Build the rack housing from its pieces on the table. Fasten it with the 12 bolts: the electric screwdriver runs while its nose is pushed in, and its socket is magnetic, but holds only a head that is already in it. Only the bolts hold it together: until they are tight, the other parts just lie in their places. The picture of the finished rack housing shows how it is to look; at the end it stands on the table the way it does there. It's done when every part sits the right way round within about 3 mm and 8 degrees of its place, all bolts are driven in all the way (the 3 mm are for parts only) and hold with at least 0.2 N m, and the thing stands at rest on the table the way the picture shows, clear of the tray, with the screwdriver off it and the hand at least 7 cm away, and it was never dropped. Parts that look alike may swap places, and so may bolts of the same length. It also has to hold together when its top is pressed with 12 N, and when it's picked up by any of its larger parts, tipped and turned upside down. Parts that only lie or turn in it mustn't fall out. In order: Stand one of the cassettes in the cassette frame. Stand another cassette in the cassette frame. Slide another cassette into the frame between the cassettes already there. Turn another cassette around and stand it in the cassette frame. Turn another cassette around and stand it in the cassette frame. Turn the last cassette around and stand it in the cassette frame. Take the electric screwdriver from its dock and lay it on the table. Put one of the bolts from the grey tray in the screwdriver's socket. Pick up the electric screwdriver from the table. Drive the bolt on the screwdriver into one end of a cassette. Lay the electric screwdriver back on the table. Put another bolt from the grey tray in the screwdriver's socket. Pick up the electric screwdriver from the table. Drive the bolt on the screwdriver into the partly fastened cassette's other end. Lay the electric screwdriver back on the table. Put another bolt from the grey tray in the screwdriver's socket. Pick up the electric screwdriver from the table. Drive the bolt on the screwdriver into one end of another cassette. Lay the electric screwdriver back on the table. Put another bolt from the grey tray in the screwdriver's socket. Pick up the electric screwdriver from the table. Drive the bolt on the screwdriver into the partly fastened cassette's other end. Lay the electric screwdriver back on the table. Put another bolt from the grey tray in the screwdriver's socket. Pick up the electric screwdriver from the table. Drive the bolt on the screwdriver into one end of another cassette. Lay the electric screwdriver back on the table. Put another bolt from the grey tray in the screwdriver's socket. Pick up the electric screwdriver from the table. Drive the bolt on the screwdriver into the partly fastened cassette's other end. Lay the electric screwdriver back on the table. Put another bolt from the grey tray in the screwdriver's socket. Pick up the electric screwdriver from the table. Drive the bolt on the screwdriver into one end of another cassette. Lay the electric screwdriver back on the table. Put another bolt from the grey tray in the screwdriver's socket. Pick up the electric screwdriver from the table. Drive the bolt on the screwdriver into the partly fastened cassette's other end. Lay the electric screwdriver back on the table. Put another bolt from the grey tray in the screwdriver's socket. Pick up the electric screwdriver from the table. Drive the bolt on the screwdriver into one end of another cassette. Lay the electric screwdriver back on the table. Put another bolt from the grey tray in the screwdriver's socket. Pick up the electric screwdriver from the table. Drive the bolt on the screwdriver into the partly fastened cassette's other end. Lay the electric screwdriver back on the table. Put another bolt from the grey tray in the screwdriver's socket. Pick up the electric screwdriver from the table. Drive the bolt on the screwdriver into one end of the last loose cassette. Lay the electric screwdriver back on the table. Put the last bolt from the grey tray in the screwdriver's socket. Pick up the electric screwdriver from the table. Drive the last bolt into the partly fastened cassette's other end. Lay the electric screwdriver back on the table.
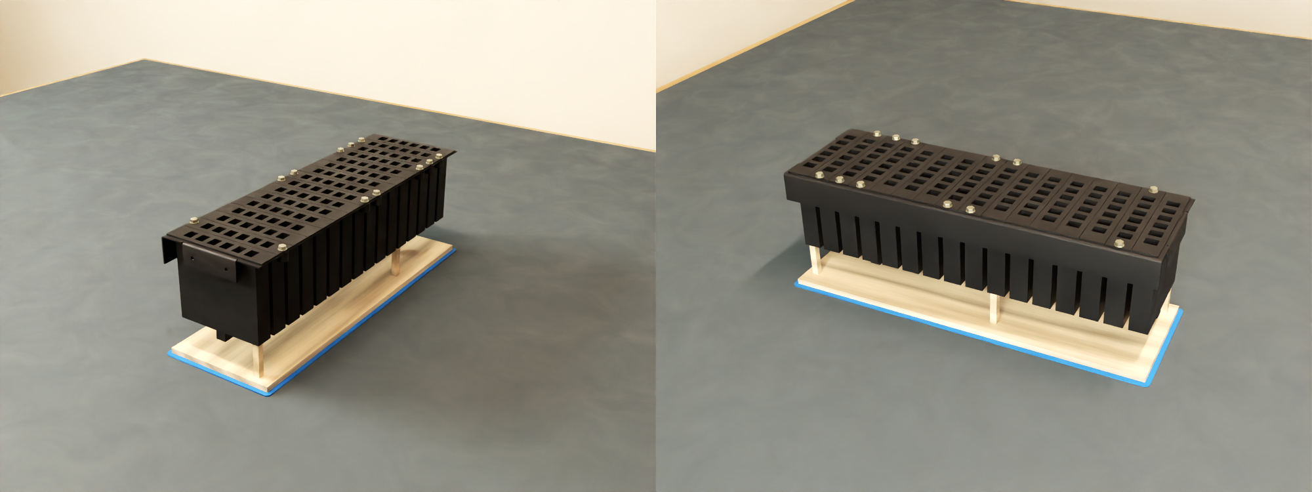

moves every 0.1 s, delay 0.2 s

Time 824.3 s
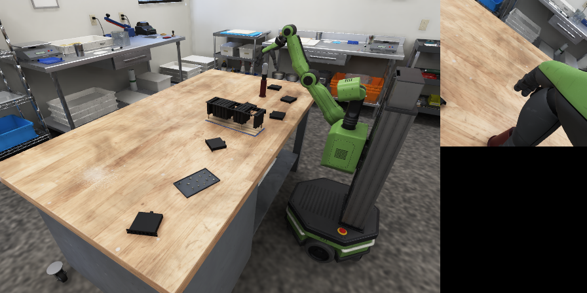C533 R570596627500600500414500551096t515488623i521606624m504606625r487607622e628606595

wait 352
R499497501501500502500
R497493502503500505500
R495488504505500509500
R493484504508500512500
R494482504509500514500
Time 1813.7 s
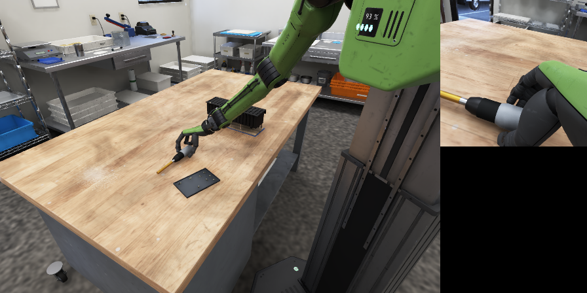C533 R460647469466588467415485550041t515517624i524573625m506573626r490540565e543557453

R499498498500499500500t500502500i500502500m500502500r500500503
R499495498t500499500i500505500m500505500
R500492499499499500500
R500488501499499499500
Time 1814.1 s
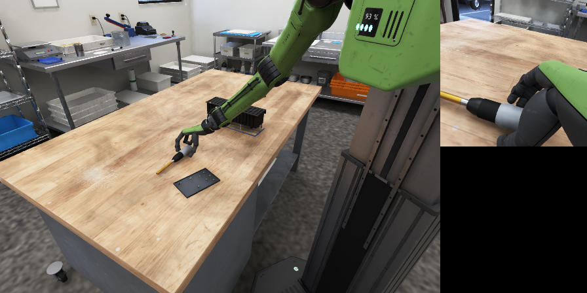C533 R460646469466588467414485549047t515515624i524577625m506577626r490541569e544556454

R500482502499499498500r500500497
R501478501499499497500
R500477500498499497500
R500483500
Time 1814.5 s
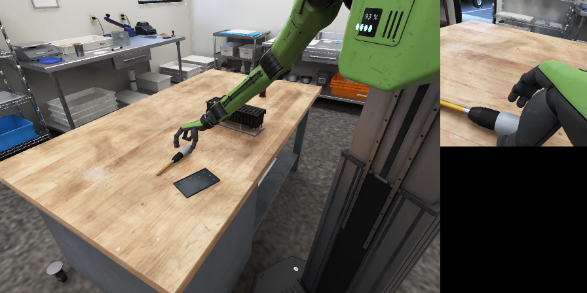C533 R460639469469589465413488548052t515513624i524580625m506581626r490541568e546551459

R500492500499500499500
hold
hold
hold
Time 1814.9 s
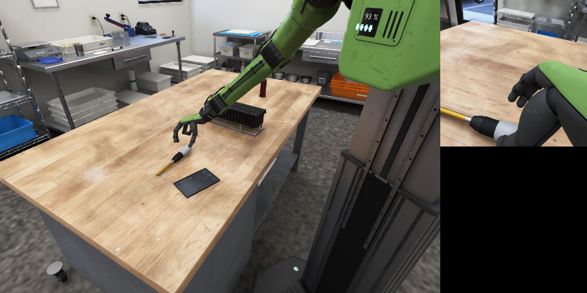C533 R460634469471589464413491548052t515513624i524580625m506581626r490541567e548544465

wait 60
Rt500497501i499504501m500495498
Rt500490501i497512501m499479488
Rt500481500i495519500m499466469
Rt500479498i494517498m500471460
Rt500485498i494512497m501485467
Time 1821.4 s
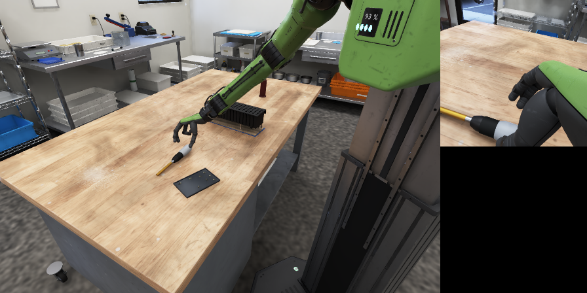C533 R460634469471589464413491548055t515509625i523586627m506572622r490541567e548544465

Rm501497481
Rm501499491
Rm500500495
Ri500501500
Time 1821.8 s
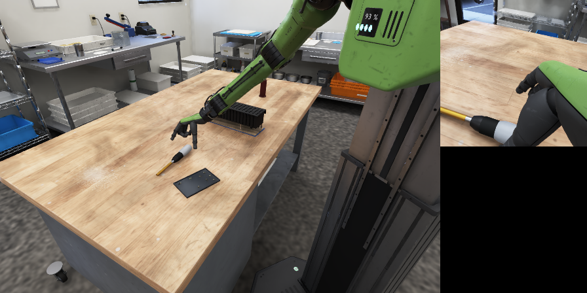C533 R460634469471589464413491548071t515489623i515604624m506543579r490541567e548544465

hold
hold
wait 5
R500498499
R500493499e500493500
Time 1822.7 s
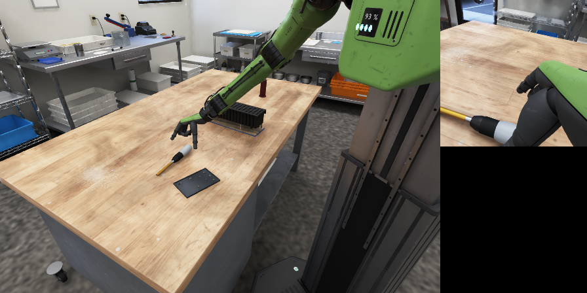C533 R460634469471589464413491548071t515488623i515605624m506543574r490541567e548544465

R500487500e500487500
R501483500e500483500
R501486500
hold
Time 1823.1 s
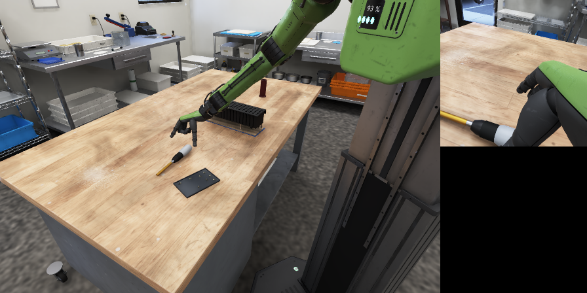C533 R460630469471589464413491548071t515488623i515605624m506543574r490541567e548541466

R500499500
hold
hold
R500499499
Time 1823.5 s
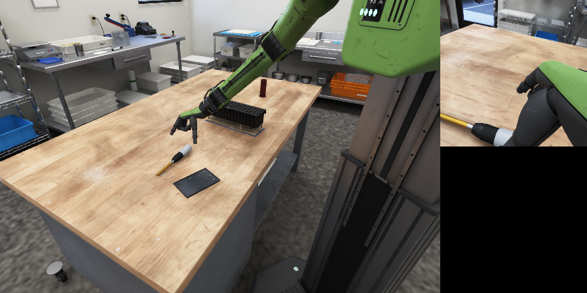C533 R460628469472589463412492547071t515488623i515605624m506543574r490541567e548538466

R499499499501500500500
R498500498 B500500506
R495499492500499501500 B500500519
R491498483500497502500 B500500530
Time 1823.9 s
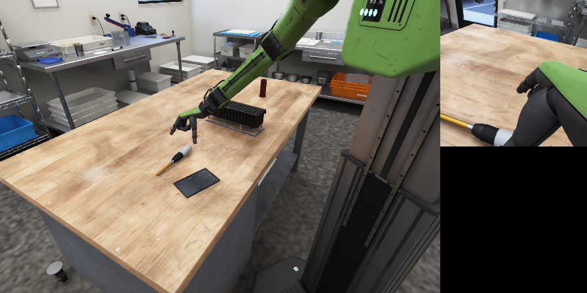C533 R460627469472589464412491547071t515488623i515605624m506543574r490541567e548538466

R490497480501497502500 B500500530
R497499490 B500500517
R505501508500501499500
R509502520499503498500
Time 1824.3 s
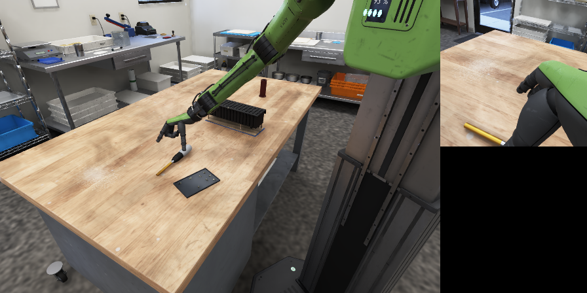C533 R449627452474589462408489537071t515488623i515605624m506543574r490541567e540539462

R508501518
R504501510500501499500
hold
hold
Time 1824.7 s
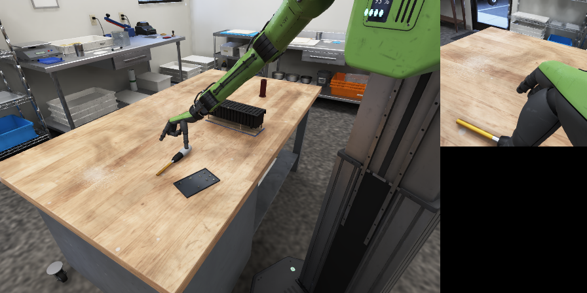C533 R453627459475589461409491540071t515488623i515605624m506543574r490541567e540538463

hold
hold
hold
hold
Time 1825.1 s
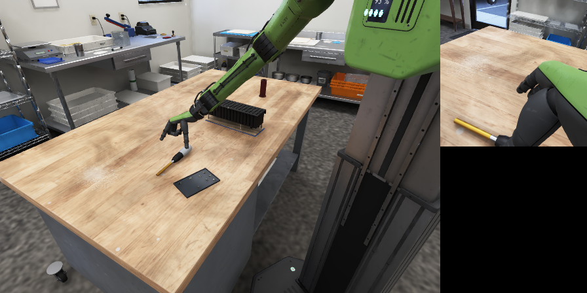C533 R453627459475589462409491540071t515488623i515605624m506543574r490541567e540538463

hold
hold
hold
hold
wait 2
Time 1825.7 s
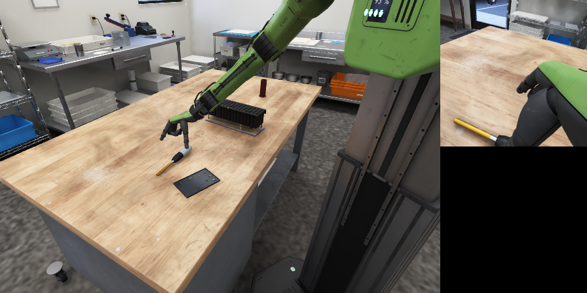C533 R452627459475589462409491540071t515488623i515605624m506543574r490541567e540538463

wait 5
R499498501499503499500t500512501i500493501
R496494505498508498500t500516500i500488501
R493492507498514496500t500514498i500488501
R492493508498521496500t500510493i500493499
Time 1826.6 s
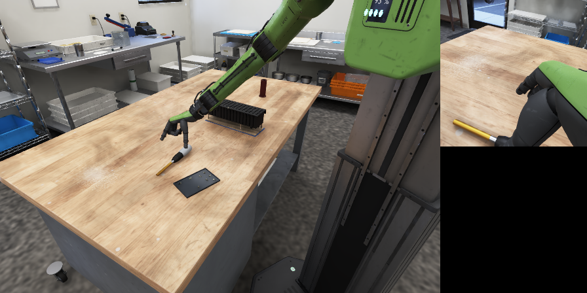C533 R452627460474589462410493543062t515495624i515599626m506543574r490541567e540537463

R492494508498525496500t501512485i500491489
R494496508499526498500t501510485i500490484
R497498508500526498500t501511490i501490484
R501500507501526498500t501514496i501491492
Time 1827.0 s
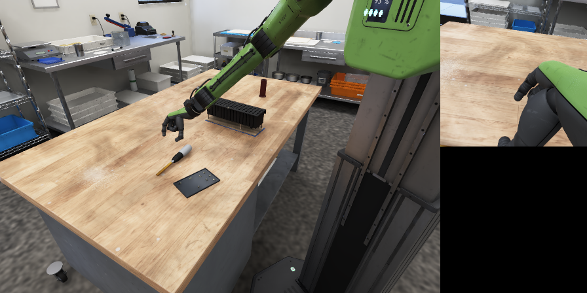C533 R448624464468589468428499570036t516513613i515584620m506543574r490541567e538535465

R503501506502526498500i501489497
R507504504502526498500t501509499i501490499
R510506500501527498500i502488500
R513507496501527497500i501495500
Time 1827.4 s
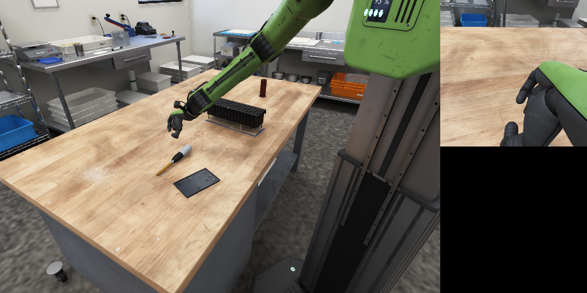C533 R449624467460590484460499592015t517527607i517571608m506543574r490541567e538538462

R517509491501527496500t500504500i500495500
R521511486501527494500t500495500i500498499r500500499
R524513480500527493500t500498499i501494498m500500498r500500497
R525515472499527491500t500501498i501493497m500500497
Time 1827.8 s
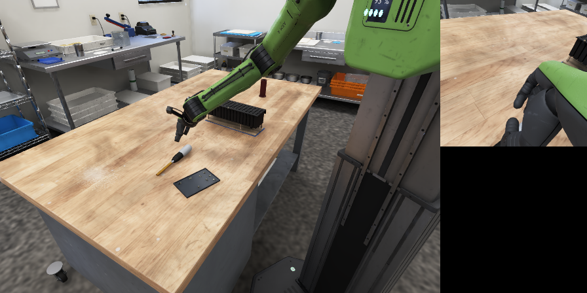C533 R455628466462592501500499600006t517532606i518563608m506543574r490541567e537547455

R526516465498526490500i501494498m500500497r500500497
R525516460498523489500t500504499m500500497r500500497
R522514457498521489500t500503500m500500497r500500497
R520512455498519489500t500501502i499505502m500500502r500499504
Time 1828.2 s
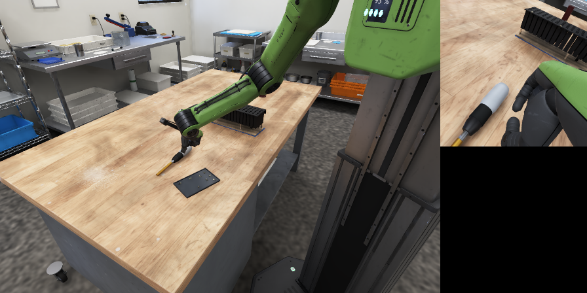C533 R467635453476596511538499592003t517532605i519556606m506543571r490541563e534557441

R518512454497517489500m500499504
R516513453497515490500i499504502r500500504
R514512454498513491500m500500502
R513511461499511493500m500501501
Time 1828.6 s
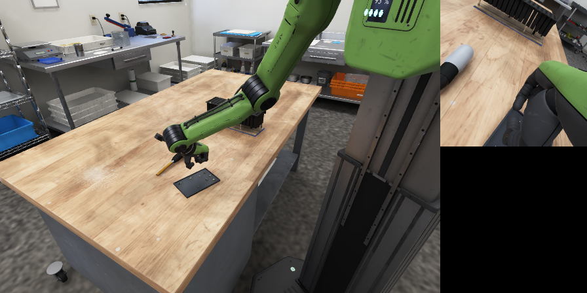C533 R476640434495599511561494579003t517534606i518560607m506542572r490540566e529564424

R511509469500509495500m500501501
R509506477500506496500m500501501
R505504485500504498500
hold
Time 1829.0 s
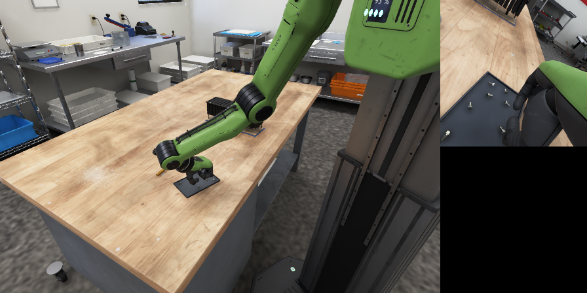C533 R481645418506599510572489568004t517533607i518561608m506543574r490540566e524566410

hold
R500500500
hold
hold
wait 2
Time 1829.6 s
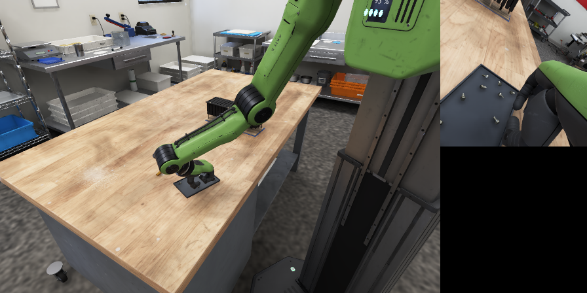C533 R482645416507599510574488567004t517533607i518561608m506543574r490540566e523566407

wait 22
R498500500
R497500501499499499500
R495503503499498499500
R494506504499499500500
R494508504
R496509503499500500500
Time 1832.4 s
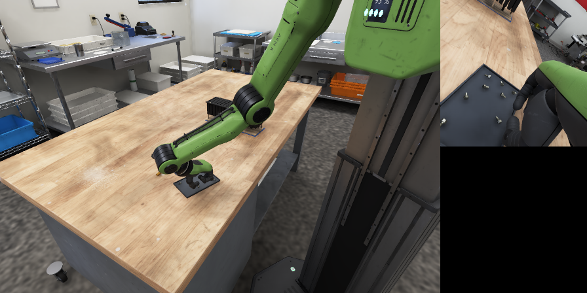C533 R481646416508599509573488568004t517533607i518561608m506543574r490540566e521566407

R498508501500501500500
R500507500500502501500
R500506499
R501504500500501500500
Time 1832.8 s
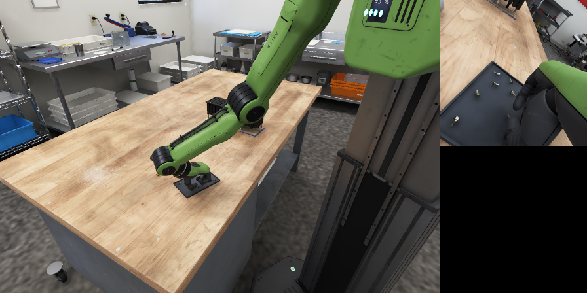C533 R479649418508599507573489567004t517533607i518561608m506543574r490540566e517564405

R500502500
hold
hold
hold
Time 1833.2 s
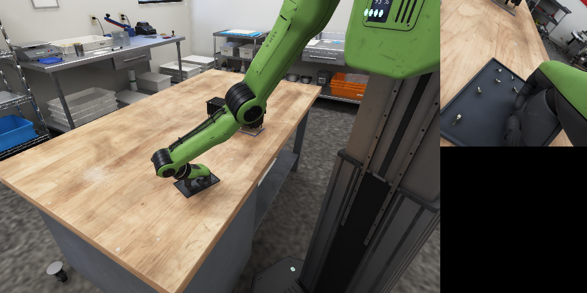C533 R479651418508599507574489566004t517533607i518561608m506543574r490540566e516563404

hold
hold
R500501500
R500501499500501500500
R500501499
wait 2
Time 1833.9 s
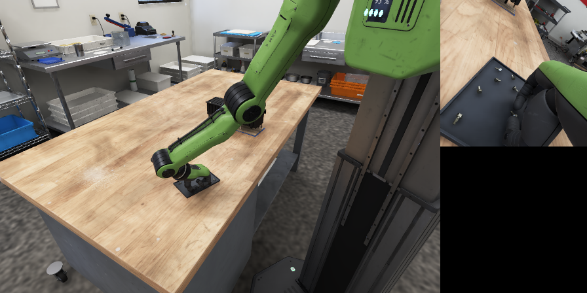C533 R479652417508599508575489565004t517534606i518561608m506543574r490540566e515563404

hold
Rt500503500i500496500
Rt500504500i500495500
Ri501495500
Ri501495500
Ri501495500
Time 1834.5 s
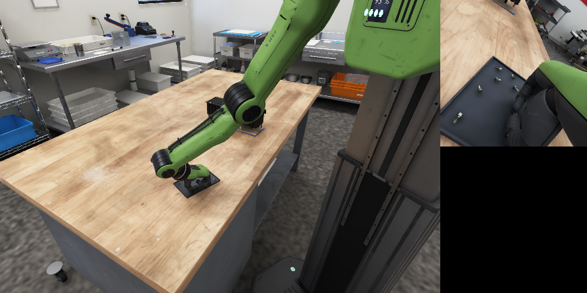C533 R479652417508599507575489565000t517536606i518558608m506543574r490540566e515563403

Rt500501500i500495499
Rt500499500i500499499
Rt501502498i501498497m500500497r500500497
hold
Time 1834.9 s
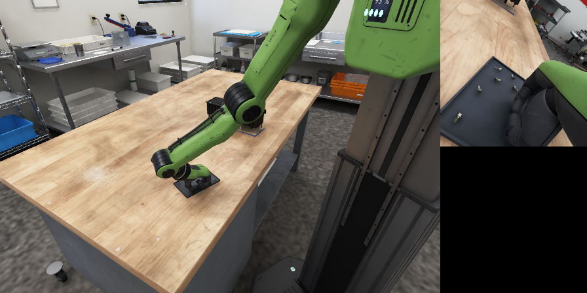C533 R479652417508599508575489565000t517537606i519553608m506543574r490540566e515563403

Rt500503499i500496499m500500497r500500497
Rm500500497r500500497
Rm500500497r500500497
Rt501503499i501496498m500500497r500500497
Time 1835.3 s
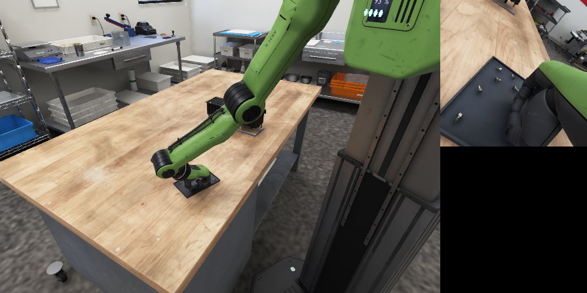C533 R479652418508599507575489565000t518539605i520552607m506544571r490540563e515563403

Rm500500497r500500497
Rm500500497r500501498
Rt500504499
R500499500m500501498r500501499
